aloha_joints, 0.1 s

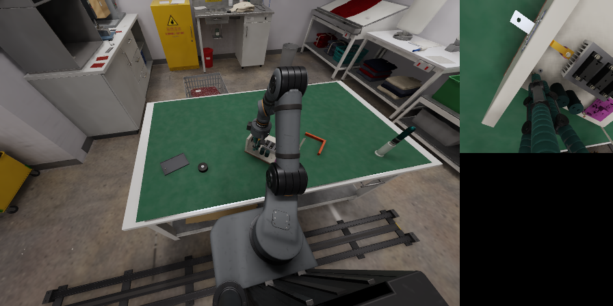R joints 28 -19 37 114 -5 32 -50, 543 -126 42, 2 3 -100, 48 -87 -1, 6. Torso joints 700. Base. Camera 12 153 766, 58 -13 -80, -22 -98 0
[0.494, -0.324, 0.649, 1.995, -0.086, 0.553, -0.872, 0.04, 0.700, 0.000, 0.000, 0.000]

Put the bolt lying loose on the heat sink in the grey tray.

[0.495, -0.325, 0.640, 1.971, -0.109, 0.598, -0.910, 0.25, 0.700, 0.000, 0.000, 0.000]
